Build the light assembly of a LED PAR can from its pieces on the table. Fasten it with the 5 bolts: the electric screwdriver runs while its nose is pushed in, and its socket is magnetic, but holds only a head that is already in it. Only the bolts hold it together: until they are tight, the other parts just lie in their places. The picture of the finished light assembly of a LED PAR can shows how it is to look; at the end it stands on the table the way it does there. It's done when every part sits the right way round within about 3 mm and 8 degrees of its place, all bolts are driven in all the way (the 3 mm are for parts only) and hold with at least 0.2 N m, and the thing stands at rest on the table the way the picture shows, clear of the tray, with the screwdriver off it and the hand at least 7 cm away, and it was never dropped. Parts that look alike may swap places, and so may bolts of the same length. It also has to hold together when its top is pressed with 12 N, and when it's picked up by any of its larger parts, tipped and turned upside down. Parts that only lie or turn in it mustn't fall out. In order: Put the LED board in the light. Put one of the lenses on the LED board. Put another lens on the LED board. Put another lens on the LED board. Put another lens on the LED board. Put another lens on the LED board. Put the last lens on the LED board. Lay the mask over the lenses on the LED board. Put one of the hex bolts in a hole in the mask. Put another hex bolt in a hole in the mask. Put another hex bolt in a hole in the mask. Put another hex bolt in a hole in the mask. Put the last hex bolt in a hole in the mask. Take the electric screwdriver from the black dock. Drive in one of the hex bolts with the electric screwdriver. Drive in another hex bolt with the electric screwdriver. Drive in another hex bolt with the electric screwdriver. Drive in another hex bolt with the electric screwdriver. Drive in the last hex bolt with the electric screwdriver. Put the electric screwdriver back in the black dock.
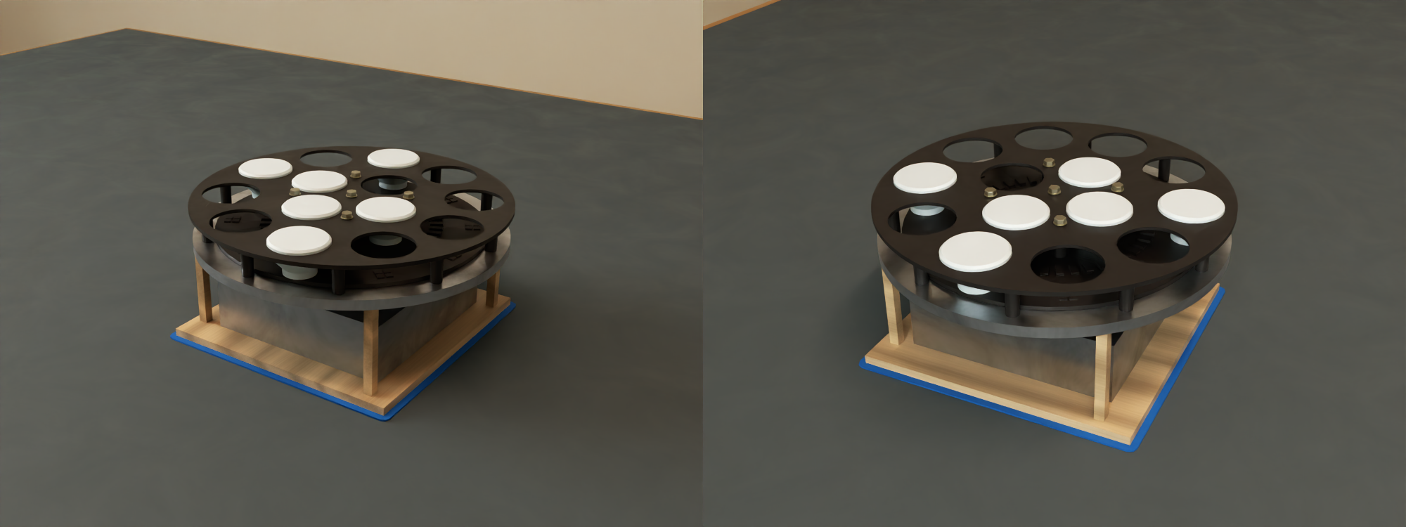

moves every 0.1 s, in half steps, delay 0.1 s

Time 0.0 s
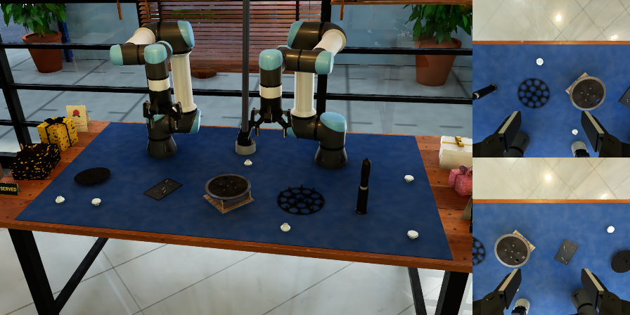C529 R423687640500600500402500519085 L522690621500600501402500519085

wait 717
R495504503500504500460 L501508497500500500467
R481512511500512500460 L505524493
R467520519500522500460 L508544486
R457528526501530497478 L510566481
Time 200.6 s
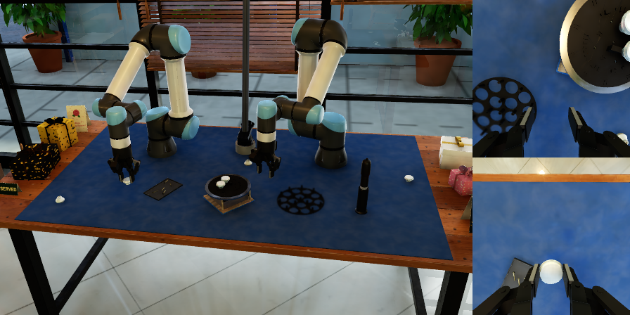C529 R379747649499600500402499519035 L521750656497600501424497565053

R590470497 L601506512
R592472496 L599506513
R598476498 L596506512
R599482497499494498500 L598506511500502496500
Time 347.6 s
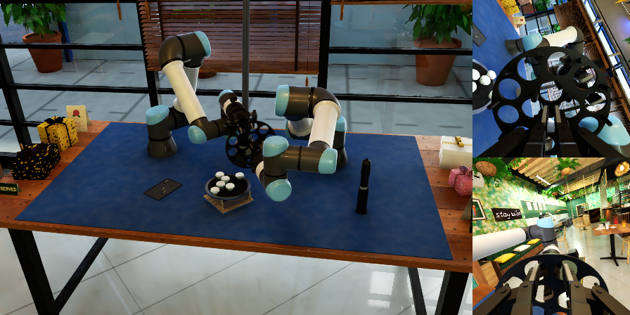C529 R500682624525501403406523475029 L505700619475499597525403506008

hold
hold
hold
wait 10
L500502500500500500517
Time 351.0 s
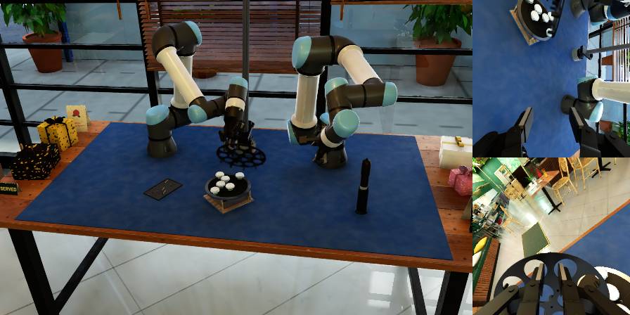C529 R482709639484557419432553551021 L564707618481574564502435576055

R478538515527522483500 L588510513460500486500
R479538516527522483500 L587512511460500486500
R479536519527522483500 L585510507461500488500
R479536519525524483500 L584508506463500487500
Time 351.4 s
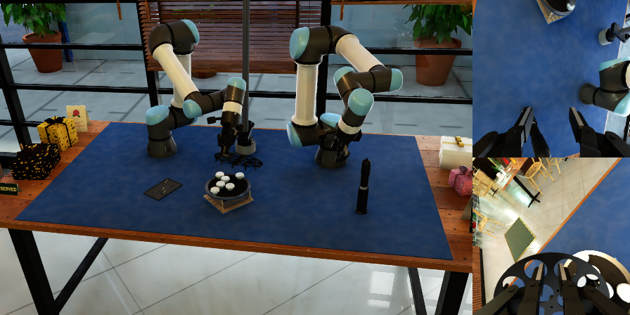C529 R476719643479575437451548573021 L586710621488592538496462592055

R479534519524524482500 L586506506463500487500
R476536518526522481500 L585506507463500487500
R475538517527522483500 L580504508464500488500
R477538516525522483500 L563502506471500489500
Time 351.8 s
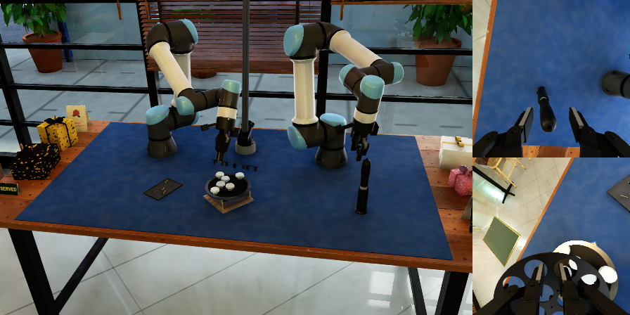C529 R471727647481588456471538588021 L604712622495599512494488599055

R479536519524524482500 L544502505479500491500
R481534520524522482500 L524500502487500493500
R481534520525522483500 L510500501494500497500
R479538519527522483500
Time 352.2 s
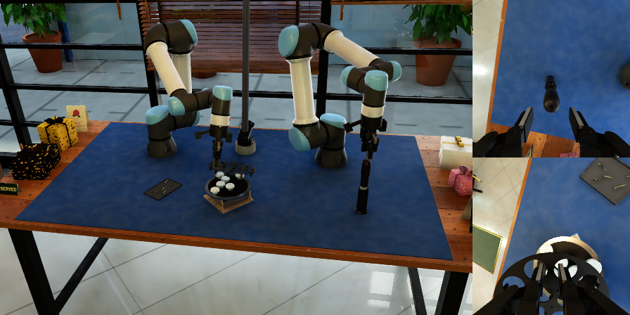C529 R467735651487596475492524597021 L610712623499600501493499600055

R478544517526522481500
R478544515524522482500
R484538512523522484500
R489532509518516487500
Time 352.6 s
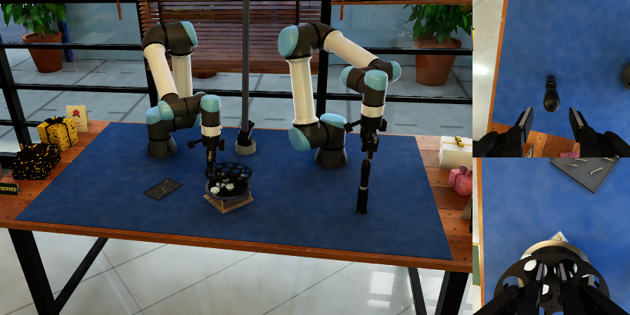C529 R462745654497600495511505599021 L610712623499600501493499600055

R496528505509508492500
R498520501
hold
hold
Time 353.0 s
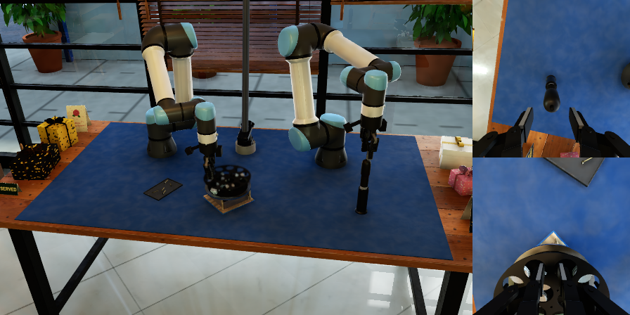C529 R462749655501600499514500599021 L610712623499600501493499600055

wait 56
R500502500
R500510500501502502500
R500516500
R500520500
